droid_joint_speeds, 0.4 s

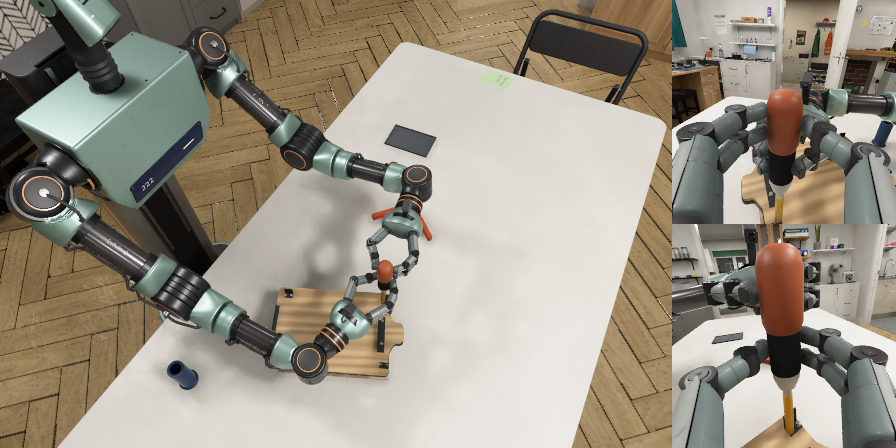R joints 40 -4 49 90 -76 -1, 661 31 206, 19 98 4, 98 -19 -2, 22, tips 0 -19 144, 12 20 146, -12 20 146. L joints 42 4 57 92 -84 9, 661 43 256, 15 -99 -1, -99 -15 0, 26, tips 0 22 145, 12 -21 145, -12 -21 145. Torso joints 671. Base. Camera 831 -374 1088, -32 46 -83, 86 51 -5

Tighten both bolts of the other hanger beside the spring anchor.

[0.02, 0.00, -0.07, 0.01, 0.00, -0.05, 0.94, 0.000, -0.002, 0.003, 0.000, 0.000, 0.000, 0.000, 0.000, 0.000, 0.00, 0.00, -0.04, 0.00, 0.00, -0.04, 0.91, 0.000, 0.000, 0.000, 0.000, -0.003, 0.003, 0.000, 0.000, 0.000, 0.000, 0.000, 0.000, 0.000]
